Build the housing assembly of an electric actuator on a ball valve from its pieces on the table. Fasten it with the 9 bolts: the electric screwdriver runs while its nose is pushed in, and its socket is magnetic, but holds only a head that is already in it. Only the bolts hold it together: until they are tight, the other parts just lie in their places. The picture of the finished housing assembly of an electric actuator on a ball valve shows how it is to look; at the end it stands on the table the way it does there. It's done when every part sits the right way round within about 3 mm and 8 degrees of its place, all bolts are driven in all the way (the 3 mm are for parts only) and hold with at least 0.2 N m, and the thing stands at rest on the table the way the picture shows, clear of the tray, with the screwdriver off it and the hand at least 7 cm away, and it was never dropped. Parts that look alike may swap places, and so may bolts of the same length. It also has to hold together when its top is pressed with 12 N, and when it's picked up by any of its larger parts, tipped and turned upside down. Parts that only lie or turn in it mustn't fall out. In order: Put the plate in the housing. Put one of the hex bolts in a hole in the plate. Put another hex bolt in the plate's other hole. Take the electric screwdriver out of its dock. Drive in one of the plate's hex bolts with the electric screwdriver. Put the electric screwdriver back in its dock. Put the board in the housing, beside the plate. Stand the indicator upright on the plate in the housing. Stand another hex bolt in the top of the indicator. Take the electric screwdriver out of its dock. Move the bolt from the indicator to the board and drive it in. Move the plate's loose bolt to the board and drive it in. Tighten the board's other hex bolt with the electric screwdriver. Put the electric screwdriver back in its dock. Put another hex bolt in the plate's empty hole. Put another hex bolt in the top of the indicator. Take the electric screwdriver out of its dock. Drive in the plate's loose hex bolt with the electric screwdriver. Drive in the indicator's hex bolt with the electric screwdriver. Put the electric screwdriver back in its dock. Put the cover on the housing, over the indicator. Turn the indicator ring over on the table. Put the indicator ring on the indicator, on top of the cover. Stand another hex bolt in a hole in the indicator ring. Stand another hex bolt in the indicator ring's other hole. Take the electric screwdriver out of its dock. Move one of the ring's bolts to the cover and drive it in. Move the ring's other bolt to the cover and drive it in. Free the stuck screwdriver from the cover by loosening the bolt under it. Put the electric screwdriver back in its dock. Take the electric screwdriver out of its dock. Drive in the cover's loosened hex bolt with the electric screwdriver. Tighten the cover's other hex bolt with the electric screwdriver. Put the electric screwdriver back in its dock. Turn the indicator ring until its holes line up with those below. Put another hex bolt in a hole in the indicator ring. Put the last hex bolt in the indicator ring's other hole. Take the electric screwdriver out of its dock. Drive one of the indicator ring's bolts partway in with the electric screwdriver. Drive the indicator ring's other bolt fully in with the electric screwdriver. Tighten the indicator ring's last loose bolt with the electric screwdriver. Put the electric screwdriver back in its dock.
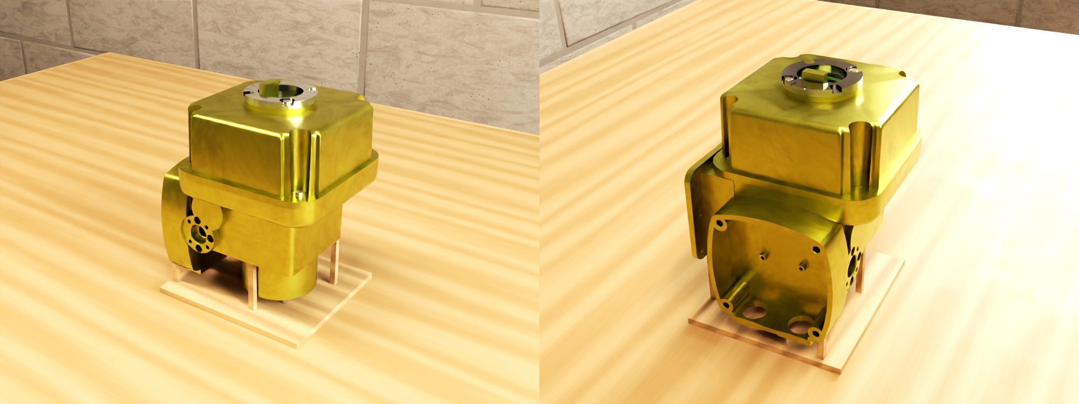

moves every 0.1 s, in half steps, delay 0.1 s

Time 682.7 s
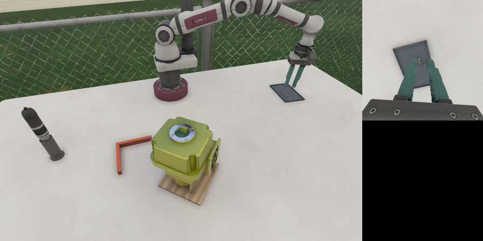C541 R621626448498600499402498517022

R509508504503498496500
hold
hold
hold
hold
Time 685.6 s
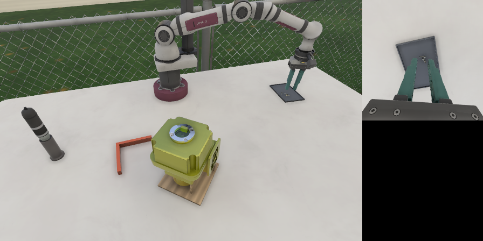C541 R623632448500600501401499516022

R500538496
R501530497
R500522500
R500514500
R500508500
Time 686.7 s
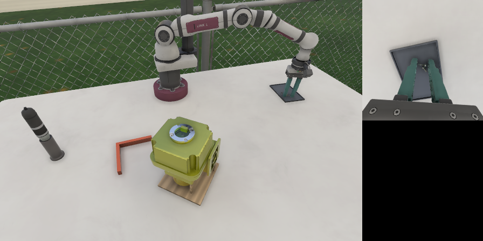C541 R622640448500600501401499516016

hold
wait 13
R502494499
R503486501500502500500
R503476505500508500500
R503466514500518500500
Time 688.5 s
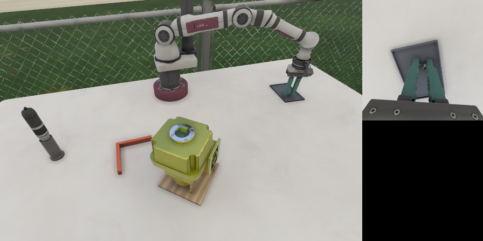C541 R623638448500600501402500517015

R504458525500534500500
R507460537500548500500
R510470547500560500500
R511486551502568499500
R512504552502570499500
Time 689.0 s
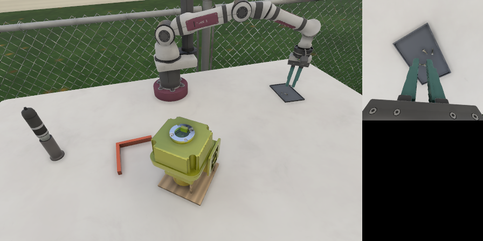C541 R625629457500600501416500554015

R512518548502566499500
R509526538500554500500
R509530529502538499500
R507530517502522499500
R502526508
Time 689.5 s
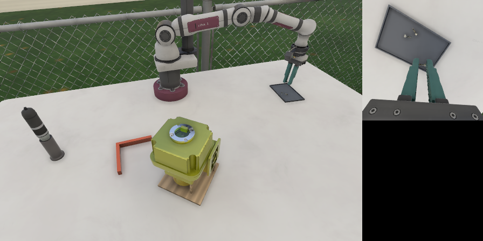C541 R627634467500600501451499587015

R501522502500502500500
R500518500
R500514500
R500508500499500498500
hold
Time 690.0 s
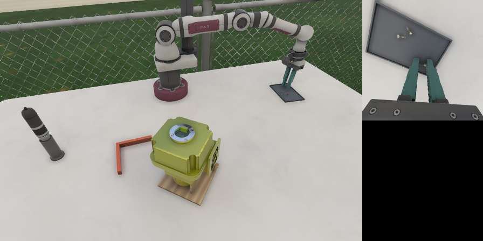C541 R627639467500600501453499588015

hold
hold
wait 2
R500502500500500500515
R500502500500500500506
hold
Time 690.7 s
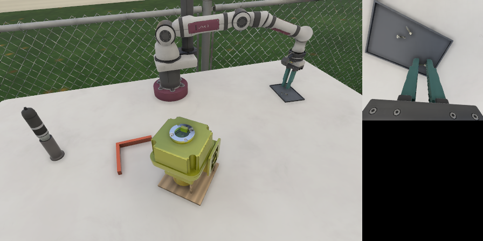C541 R627640467501600501453500588023

hold
hold
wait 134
R501496502
R501490502
R500484500500496500491
